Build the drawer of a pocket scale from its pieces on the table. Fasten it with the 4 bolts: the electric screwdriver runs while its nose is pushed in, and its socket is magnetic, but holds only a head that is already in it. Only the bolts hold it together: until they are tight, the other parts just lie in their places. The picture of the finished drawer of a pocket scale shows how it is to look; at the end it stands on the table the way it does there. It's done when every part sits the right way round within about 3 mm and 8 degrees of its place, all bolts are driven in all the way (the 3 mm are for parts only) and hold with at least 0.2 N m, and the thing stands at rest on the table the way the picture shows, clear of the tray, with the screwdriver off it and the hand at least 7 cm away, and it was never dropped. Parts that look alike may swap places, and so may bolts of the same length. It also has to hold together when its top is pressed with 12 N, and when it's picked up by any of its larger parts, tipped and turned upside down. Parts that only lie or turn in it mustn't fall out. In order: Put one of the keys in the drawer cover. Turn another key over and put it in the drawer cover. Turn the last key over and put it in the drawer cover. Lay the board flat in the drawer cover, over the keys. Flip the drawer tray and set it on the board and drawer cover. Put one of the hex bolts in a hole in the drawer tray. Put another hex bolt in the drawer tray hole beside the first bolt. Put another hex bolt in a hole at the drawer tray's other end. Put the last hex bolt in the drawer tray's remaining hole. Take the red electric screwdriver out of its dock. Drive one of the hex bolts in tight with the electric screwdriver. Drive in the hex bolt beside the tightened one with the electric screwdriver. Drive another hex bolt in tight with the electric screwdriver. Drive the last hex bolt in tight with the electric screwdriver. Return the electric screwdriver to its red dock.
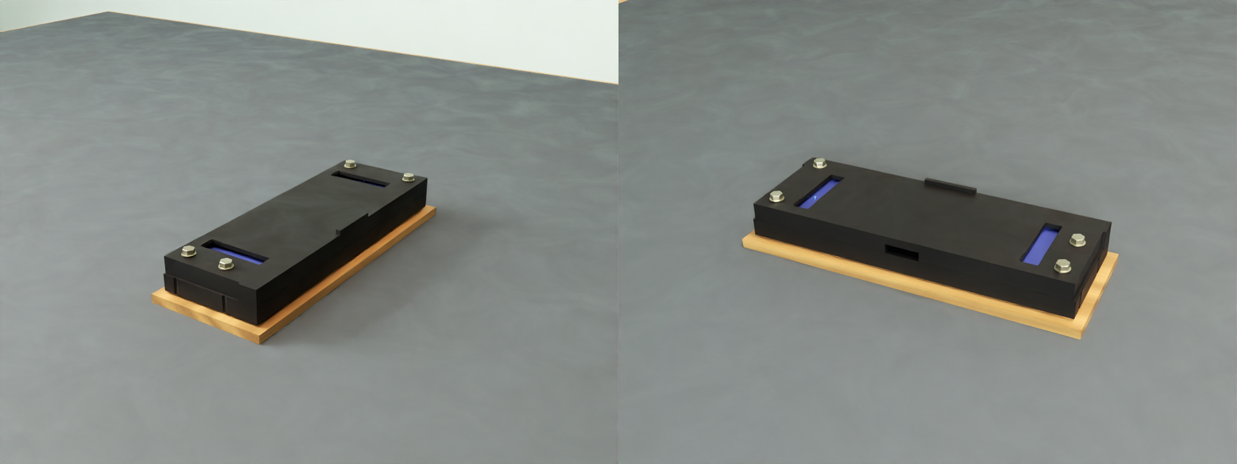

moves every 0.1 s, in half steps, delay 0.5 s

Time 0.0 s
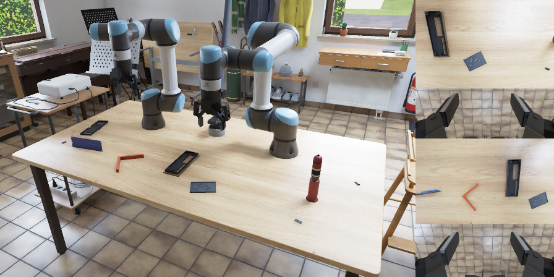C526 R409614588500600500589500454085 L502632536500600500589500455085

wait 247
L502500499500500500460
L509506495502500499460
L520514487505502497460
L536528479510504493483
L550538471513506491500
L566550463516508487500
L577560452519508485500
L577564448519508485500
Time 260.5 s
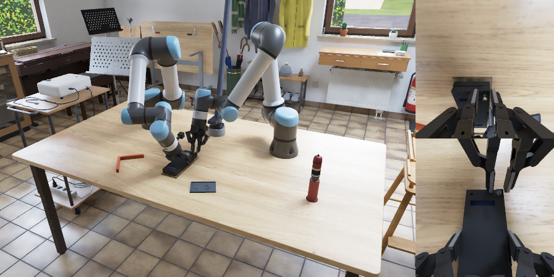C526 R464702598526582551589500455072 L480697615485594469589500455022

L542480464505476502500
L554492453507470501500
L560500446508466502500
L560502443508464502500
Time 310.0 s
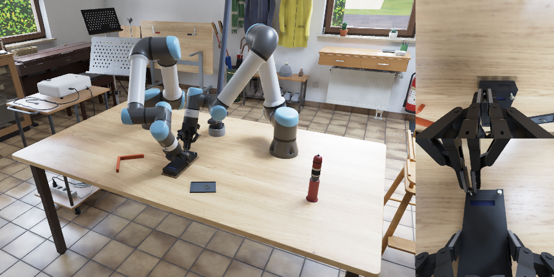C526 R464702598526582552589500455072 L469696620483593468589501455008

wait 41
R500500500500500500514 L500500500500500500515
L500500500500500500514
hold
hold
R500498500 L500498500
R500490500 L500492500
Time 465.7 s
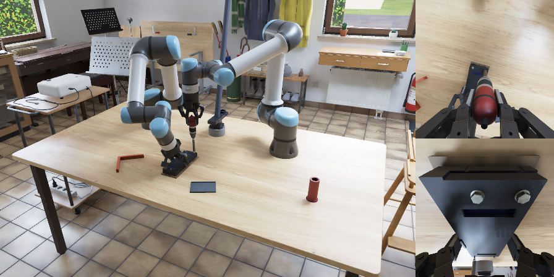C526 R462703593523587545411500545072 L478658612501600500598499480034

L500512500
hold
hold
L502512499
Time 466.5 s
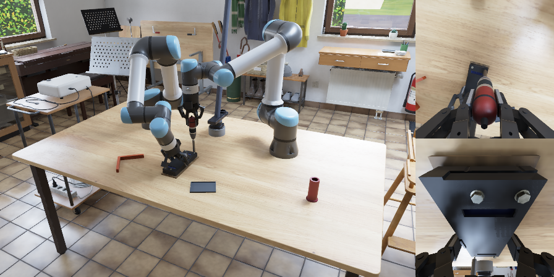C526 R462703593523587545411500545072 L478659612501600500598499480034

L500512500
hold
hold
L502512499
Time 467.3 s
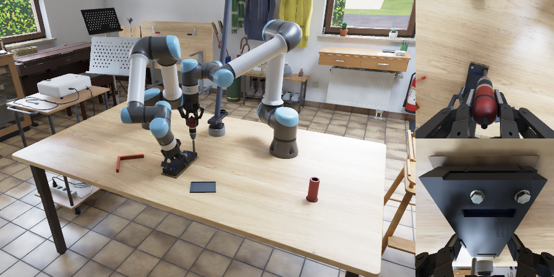C526 R462703593523587545411500545072 L478659612501600500598499480034

L500512500
hold
L500512500
L502514499
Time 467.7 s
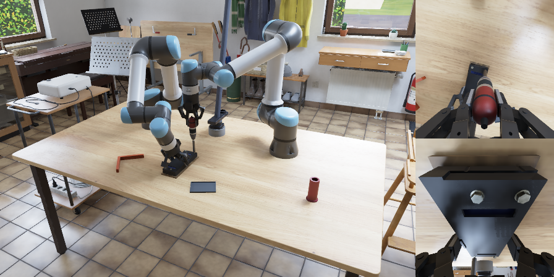C526 R462703593523587545411500545072 L478660612501600500598499480034

hold
hold
L500512500
hold
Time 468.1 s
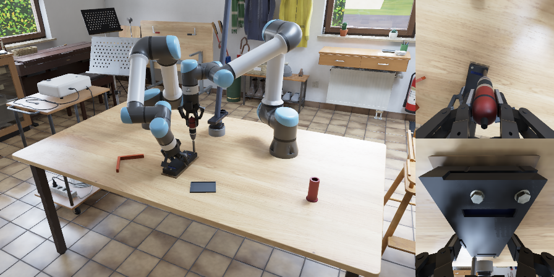C526 R462703593523587545411500545072 L478660612501600500598499480034

hold
L502514499
hold
hold
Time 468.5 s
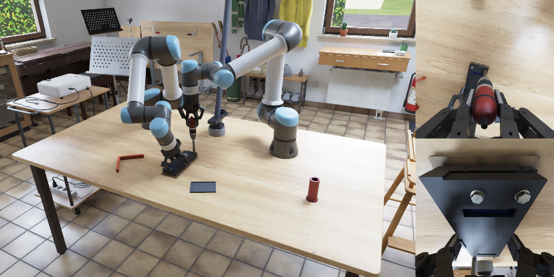C526 R462703593523587545411500545072 L478660612501600500598499480034

L500512500
hold
hold
hold
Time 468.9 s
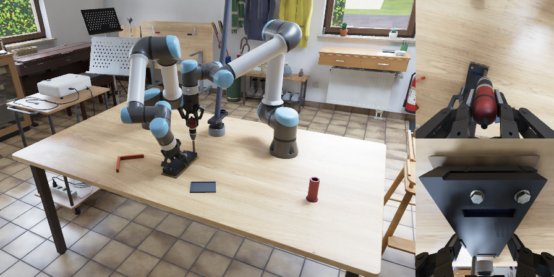C526 R462703593523587545411500545072 L478660612501600500598499480034

hold
hold
hold
hold
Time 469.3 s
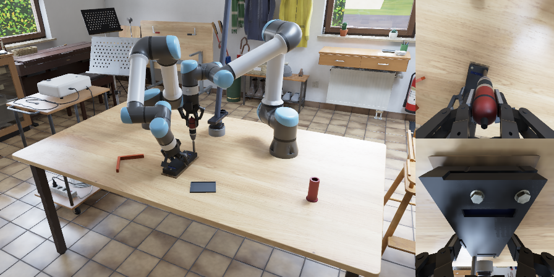C526 R462703593523587545411500545072 L478660612501600500598499480034

L500512500
L500514500
hold
hold
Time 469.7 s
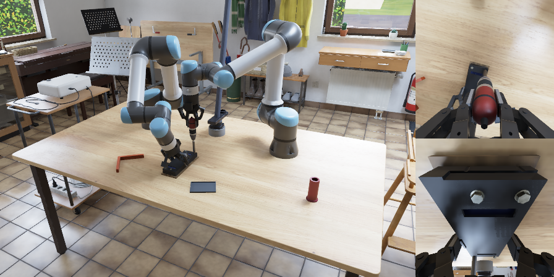C526 R462703593523587545411500545072 L478661612501600500598499480034

hold
hold
hold
hold
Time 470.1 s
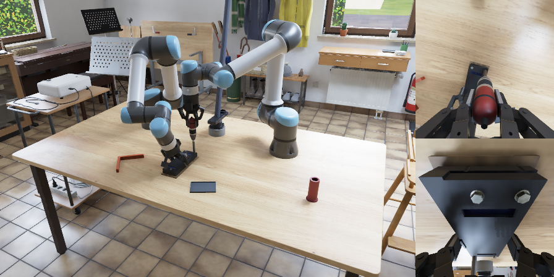C526 R462703593523587545411500545072 L478661612501600500598499480034

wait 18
L502512499
L502508499
L500504500
L500494500
L502486499
L504480498
L510472493
L525472482500498500500
L541476471
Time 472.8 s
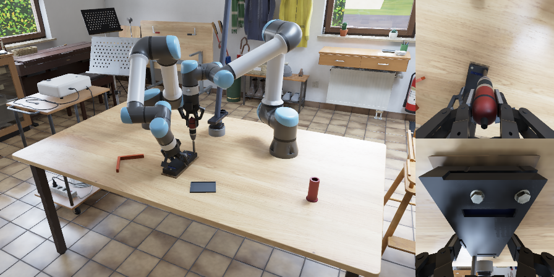C526 R462703593523587545411500545072 L478660612501600500598499480034

L559480457500496500500
R500500500500500500514 L573482445499496498500
L582484441499496498500
R500498500 L586484441499494498500
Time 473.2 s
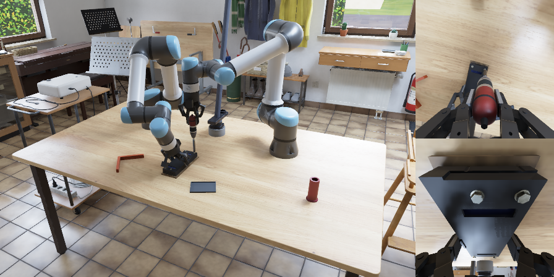C526 R462703593523587545411500545072 L479656612501600499598499480034

R500494500 L590486439499494498500
R500486500 L587488438499494498500
R499474503 L586486441498494496500
R498460508 L584484440
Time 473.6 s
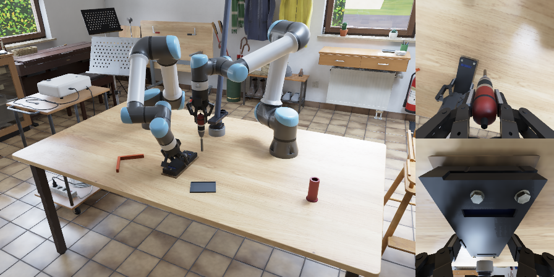C526 R462703593523587545411500545085 L493652601500600500598500482034

R491446518 L583486438499496498500
R485434528 L583488435499494498500
R482430539 L587490433499494498500
R480434547 L588490435498494496500
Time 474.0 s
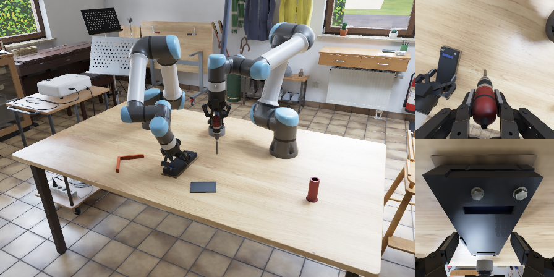C526 R462700593523587544411500545086 L512650588500600500599501487034

R478440548 L589488437498494496500
R480450543 L589486441499496498500
R486464530 L588490440499496498500
R494478519 L587492438499494498500
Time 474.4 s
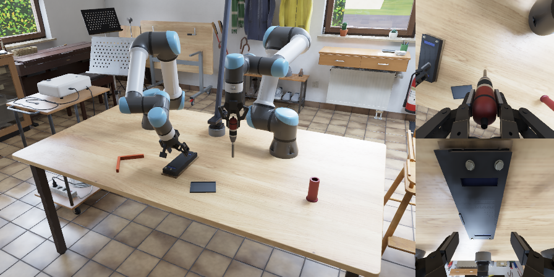C526 R459688598523587544411500545086 L530647575500600500600501490034

R498492508 L585490439501494497500
R499498503 L588486440501494497500
L588488440
L590488439499496498500
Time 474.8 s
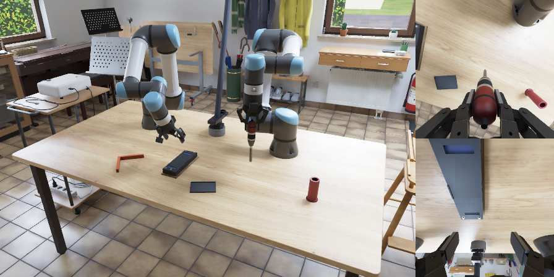C526 R455676607523587544411501546086 L549645562499600500600501494034

L586484436499494498500
L583482435499494498500
L586486436499494498500
L586492441499494498500
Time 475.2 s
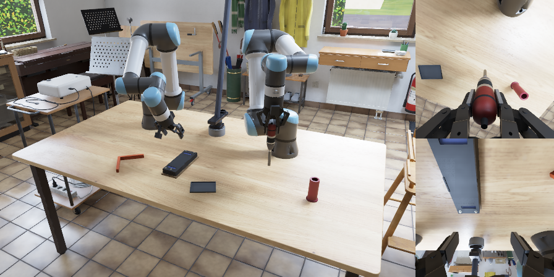C526 R455674609523587544411500545086 L568643549500600501600500498034

L579492449
L561492461499498498500
L543490470499498498500
L526492481
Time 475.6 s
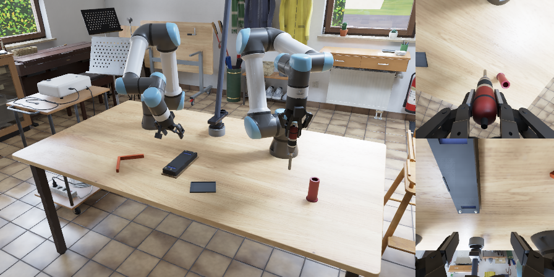C526 R455674609523587544411500545086 L584640537500600500600500501034

L510494493
hold
hold
L500498500
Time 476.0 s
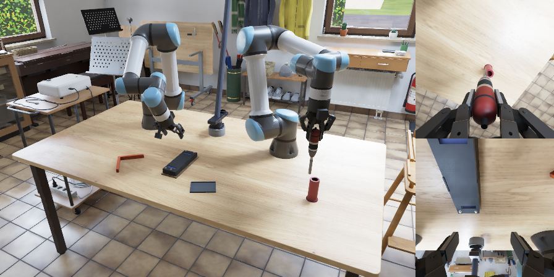C526 R455674609523587544411500545086 L602639525500600500600500505034

hold
hold
hold
hold
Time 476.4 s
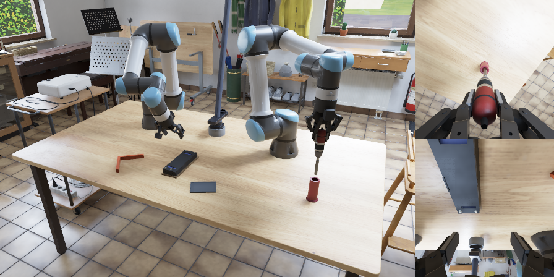C526 R455674609523587545411500545086 L604638524501600500600499505034

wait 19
L500500500
L499504498
L498510496
L498522496
L498534496500498500500
L501544497
L500550496500500500500
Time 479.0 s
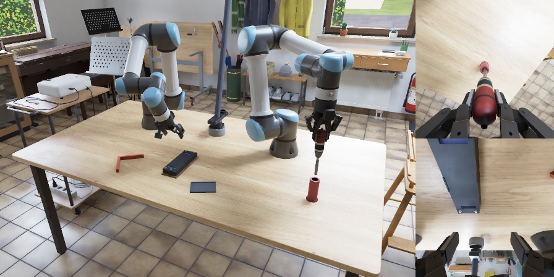C526 R455674609523587545411500545086 L604639524501600500600499505034

L501554497
L499554498
L500550500
L500540500
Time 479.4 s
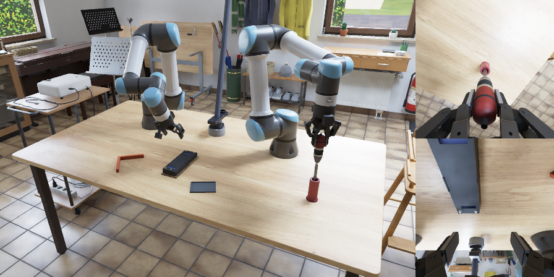C526 R455674609523587544411500545086 L604646523500600500600500506034

L500526500
L500514500
L500506500
hold
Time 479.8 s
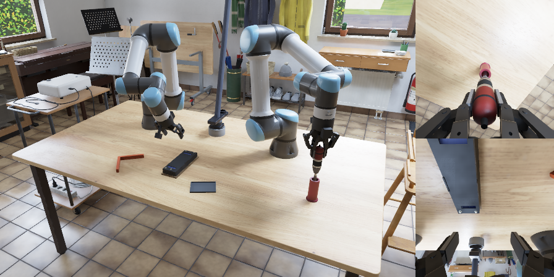C526 R455674609523587544411500545086 L604658522500600501600500506034

hold
hold
hold
hold
